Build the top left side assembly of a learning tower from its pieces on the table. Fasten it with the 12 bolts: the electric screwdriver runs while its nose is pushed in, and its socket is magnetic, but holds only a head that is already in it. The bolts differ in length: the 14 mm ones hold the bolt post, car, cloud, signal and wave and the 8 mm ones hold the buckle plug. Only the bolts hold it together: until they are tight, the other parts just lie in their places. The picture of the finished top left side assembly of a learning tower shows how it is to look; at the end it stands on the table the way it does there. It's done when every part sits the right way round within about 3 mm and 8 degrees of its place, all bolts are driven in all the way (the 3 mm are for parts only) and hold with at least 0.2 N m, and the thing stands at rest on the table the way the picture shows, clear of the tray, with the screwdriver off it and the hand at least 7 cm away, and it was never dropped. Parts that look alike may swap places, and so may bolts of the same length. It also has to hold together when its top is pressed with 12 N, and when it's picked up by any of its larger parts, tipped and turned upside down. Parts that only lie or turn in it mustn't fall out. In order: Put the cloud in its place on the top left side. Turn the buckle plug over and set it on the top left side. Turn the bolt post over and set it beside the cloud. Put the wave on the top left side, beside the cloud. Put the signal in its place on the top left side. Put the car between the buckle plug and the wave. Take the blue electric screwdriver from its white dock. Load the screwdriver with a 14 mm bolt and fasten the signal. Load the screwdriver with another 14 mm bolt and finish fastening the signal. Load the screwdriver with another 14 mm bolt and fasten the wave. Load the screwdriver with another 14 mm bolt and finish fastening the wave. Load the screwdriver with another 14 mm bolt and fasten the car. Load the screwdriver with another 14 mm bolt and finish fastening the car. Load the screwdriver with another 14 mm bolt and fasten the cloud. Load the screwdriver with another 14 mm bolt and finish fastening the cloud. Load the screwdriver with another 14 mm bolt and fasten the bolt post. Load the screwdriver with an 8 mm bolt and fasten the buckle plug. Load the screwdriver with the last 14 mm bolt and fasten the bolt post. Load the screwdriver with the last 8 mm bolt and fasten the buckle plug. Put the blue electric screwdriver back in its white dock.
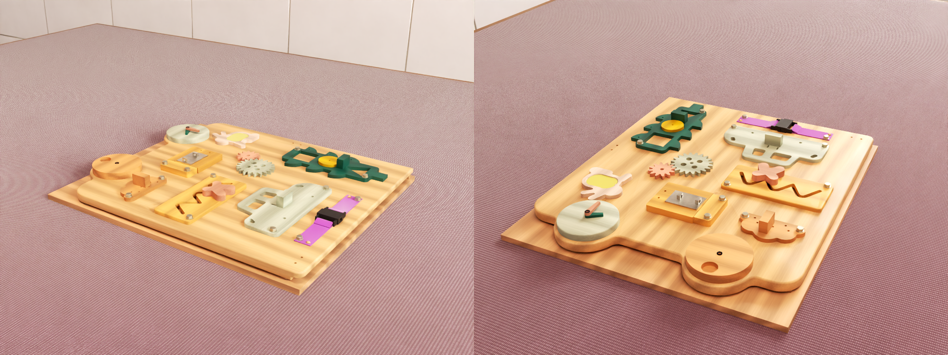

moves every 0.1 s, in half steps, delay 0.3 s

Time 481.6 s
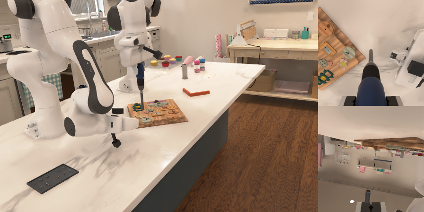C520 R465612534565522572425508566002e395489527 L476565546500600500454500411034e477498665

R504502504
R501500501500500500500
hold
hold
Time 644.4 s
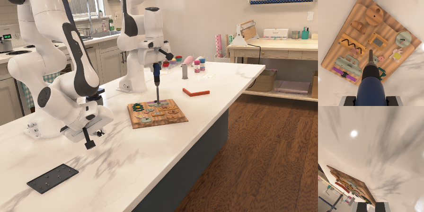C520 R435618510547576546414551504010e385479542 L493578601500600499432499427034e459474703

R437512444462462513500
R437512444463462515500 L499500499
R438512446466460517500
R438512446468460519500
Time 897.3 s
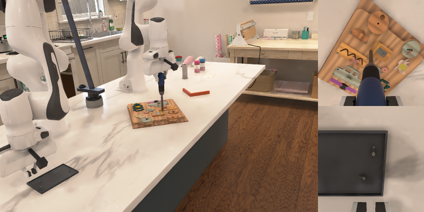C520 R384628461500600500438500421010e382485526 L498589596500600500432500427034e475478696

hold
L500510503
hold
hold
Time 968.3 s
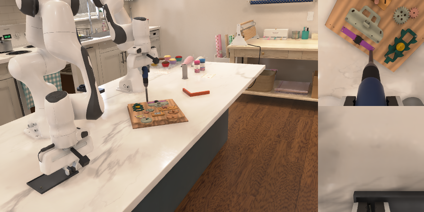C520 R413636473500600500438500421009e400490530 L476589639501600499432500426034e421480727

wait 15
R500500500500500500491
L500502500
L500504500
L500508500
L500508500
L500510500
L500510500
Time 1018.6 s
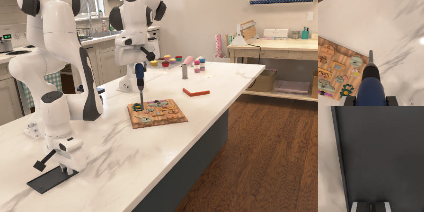C520 R410636472500600500421500562011e401490531 L476565546500600499419500441034e484501666

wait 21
R500500500499500501489
hold
R500500500500500500500
hold
hold
hold
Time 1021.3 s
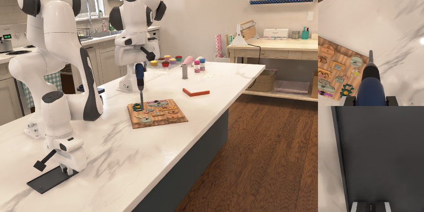C520 R410636472500600500421500562011e402491531 L476565546500600499419500441034e484501666

hold
hold
hold
R500498500
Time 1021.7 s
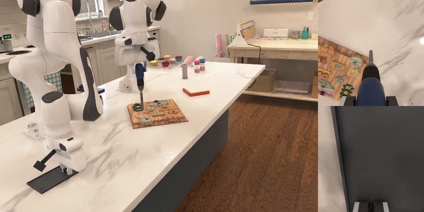C520 R410636472500600500421500562002e402490531 L476565546500600499419500441034e484501666

R500496500
R500488500
R500480500
R500472500
R500468500
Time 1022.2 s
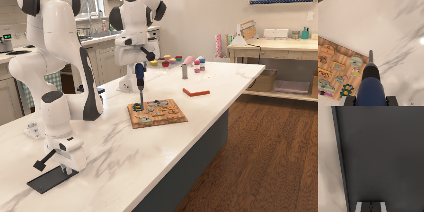C520 R410636472500600500421500562002e401490531 L476565546500600499419500441034e484501666

R500470500
R501478501
hold
R500496500
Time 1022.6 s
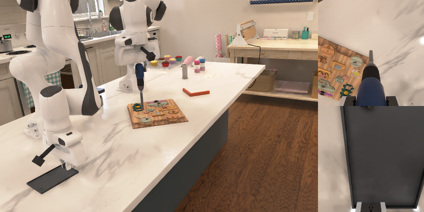C520 R410630472500600500421500562002e399487535 L476565546500600499419500441034e484501666

hold
hold
hold
hold
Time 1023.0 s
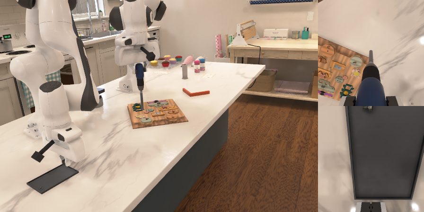C520 R410627472500600500421500562002e397485537 L476565546500600499419500441034e484501666

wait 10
R501500501
R510498510504500496500
R520494522510500490500
R536492540520502483500
R552488559529502476500
R565484571535502470500
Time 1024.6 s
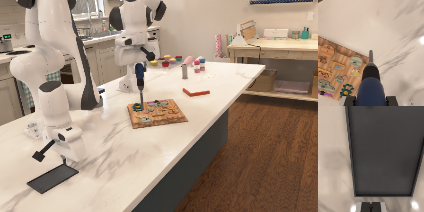C520 R411627474502600502421501562002e396484537 L476565546500600499419500441034e484501666

R570480577538502467500
R575480581539502465500
R576480582540502464500
R576478582540502464500
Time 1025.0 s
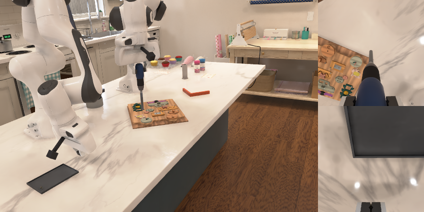C520 R423624487520595522423502563002e391482539 L476565546500600499419500441034e484501666

R573476580542502465500
R572478581542502465500
R572480581542504465500
R572478581542502465500
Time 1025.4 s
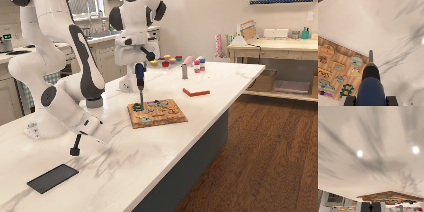C520 R439620504543578546424503565002e390481539 L476565546500600499419500441034e484501666

R571478580541502467500
R568480577541502467500
R566482573536502468500
R555486559531502474500
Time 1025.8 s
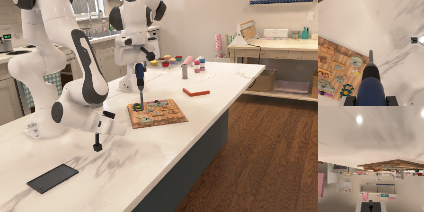C520 R454615522559549564426502567002e394484537 L476565546500600499419500441034e484501666

R540490547522500483500
R524496529513500490500
R513498515
R506500506
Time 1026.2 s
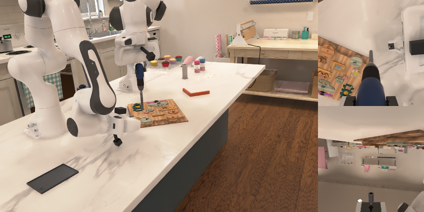C520 R467612536566520572426500568002e401490532 L476565546500600499419500441034e484501666

hold
hold
hold
hold
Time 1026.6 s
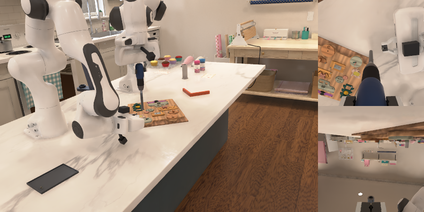C520 R470612539567516573426500568002e403492531 L476565546500600499419500441034e484501666

hold
hold
R500500500501500499500
hold
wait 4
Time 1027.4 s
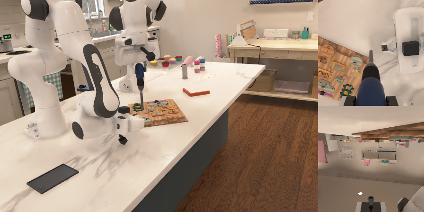C520 R470612539567515573426500568002e404492531 L476565546500600499419500441034e484501666

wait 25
L500498500500502500500
L500498500500508500500
L500498500500518500500
L500498500500530500500e511508500
L500498500500540500500
L503498500500542500500
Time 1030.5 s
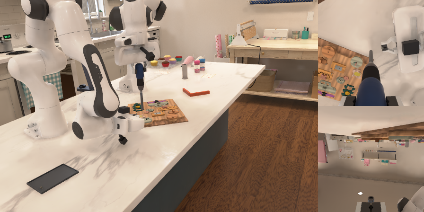C520 R470612539567515573426500568002e404492531 L476565546500600499417500445034e484501666

L500498500500540500500
L500498500500530500500
L500498500500520500500
L500498500
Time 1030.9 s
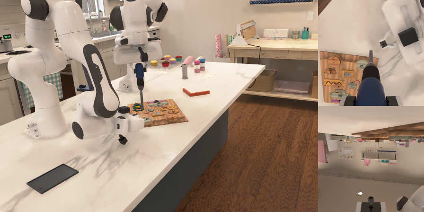C520 R470612539567515573426500568002e404492531 L476565546500600498404500471034e486502666

L500498500500502500500
hold
hold
hold
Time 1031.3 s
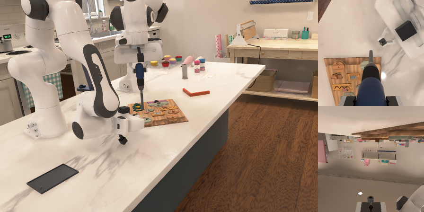C520 R470612539567515573426500568002e404492531 L476565546500600498401500484034e487503666

hold
hold
L500498500500502500500
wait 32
R506500506500502500500
R512500514
R520498522500502500500
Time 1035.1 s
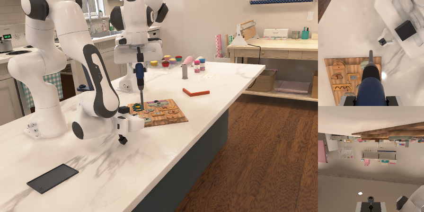C520 R470612539567515573426500568002e404492531 L476565546500600498401500485034e487503666

R524498527499504501500
R523498525
R516498518500502500500
R510498510
